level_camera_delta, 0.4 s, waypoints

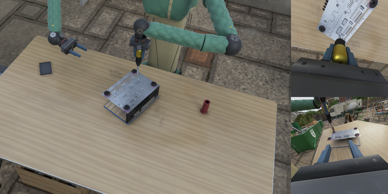R -302 1338 1451, 88 8 -47, -47 1 -88, 56. L 52 1241 1345, 0 100 0, -95 0 31, 37. Base. Camera 1554, 6 77 64, 100 -7 0

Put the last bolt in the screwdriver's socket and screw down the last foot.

R500500500 L584505474500500500465 B500500500
